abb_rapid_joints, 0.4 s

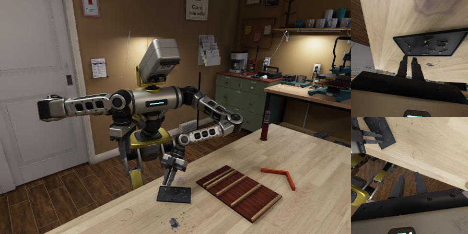R joints 110 56 -91 113 -73 100 9, 384 -225 255, 0 0 -100, 77 -64 0, 27. L joints 71 28 -99 120 -143 54 50, 374 -52 51, 36 -53 -77, 83 55 0, 12. Torso joints 350. Base. Camera 1121 -346 679, -85 38 -36, 41 91 0
T_ROB_R: MoveAbsJ [110.3,55.7,-90.7,113.4,-73.1,100.2,8.5], vmax, fine, tool0;
T_ROB_R: g_MoveTo 27.4;
T_ROB_L: MoveAbsJ [71.1,28.0,-99.3,120.2,-143.5,54.2,50.0], vmax, fine, tool0;
T_ROB_L: g_MoveTo 12.2;
Set_torso [350.5];
Set_base [0.0,0.0,0.0];

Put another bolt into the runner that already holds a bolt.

T_ROB_L: MoveAbsJ [68.5,24.9,-99.9,114.3,-145.3,51.5,48.9], vmax, fine, tool0;
Set_base [0.1,0.0,0.0];
